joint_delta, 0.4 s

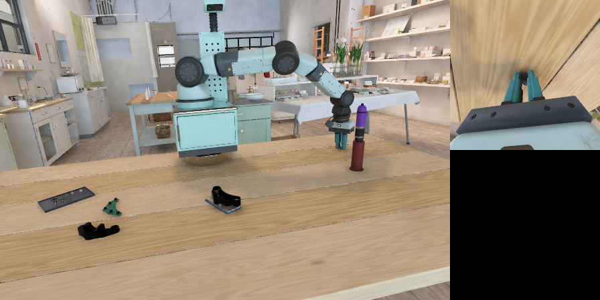R joints -67 80 32 57 -37 46 -25, 85 612 15, -6 10 -99, -84 -55 0, 16. Camera 1149 -133 392, -94 18 -29, 20 98 -6

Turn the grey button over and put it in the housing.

R507474496525502516505497
